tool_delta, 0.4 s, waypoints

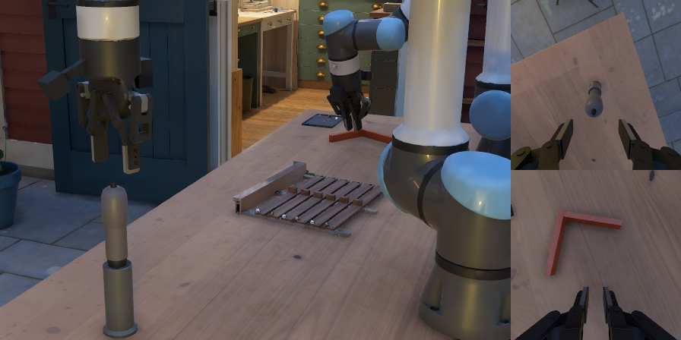R 262 435 1851, 21 96 21, 73 -1 -68, 20. L -180 257 904, 0 100 0, -71 1 70, 63. Camera 513, 0 29 96, 100 -1 0

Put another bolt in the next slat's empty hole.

R601376534494547514500 L500500500
